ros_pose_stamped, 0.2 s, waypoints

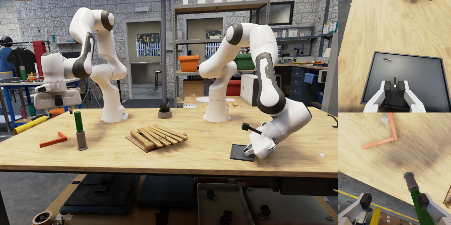R 521 -441 179, 1 0 -100, -56 83 0, 80. L 589 431 19, -10 -73 -68, -99 13 0, 12. Camera 1460 198 436, -96 -11 -26, -10 99 -4
right_pose: {position: {x: 0.5210, y: -0.4409, z: 0.1787}, orientation: {x: -0.295, y: 0.956, z: -0.001, w: 0.003}}
right_gripper: {position: 0.0796}
left_pose: {position: {x: 0.5893, y: 0.4313, z: 0.0189}, orientation: {x: 0.605, y: -0.688, z: 0.264, w: 0.301}}
left_gripper: {position: 0.0120}

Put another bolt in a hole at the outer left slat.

right_pose: {position: {x: 0.5209, y: -0.4411, z: 0.1787}, orientation: {x: -0.295, y: 0.956, z: 0.001, w: 0.004}}
left_pose: {position: {x: 0.5892, y: 0.4311, z: 0.0186}, orientation: {x: 0.605, y: -0.688, z: 0.263, w: 0.301}}
left_gripper: {position: 0.0000}
